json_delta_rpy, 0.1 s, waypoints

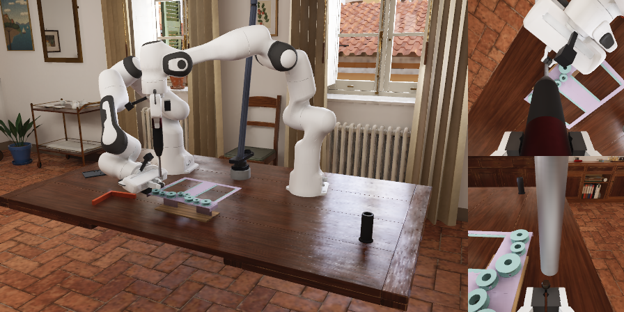R 589 -41 138, 0 98 -21, 100 0 0, 2. L 591 -35 377, 0 1 -100, -79 -61 -1, 37. Camera 1797 916 669, -85 -45 -27, -46 89 -1

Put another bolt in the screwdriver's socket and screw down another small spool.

{"right": {"position": {"x": 0.2, "y": 0.1, "z": 0.6}, "grip": 0.00}, "left": {"position": {"x": -1.9, "y": 3.5, "z": -6.0}, "rotation": {"roll": 0.0, "pitch": 0.0, "yaw": -0.3}, "grip": 0.34}}
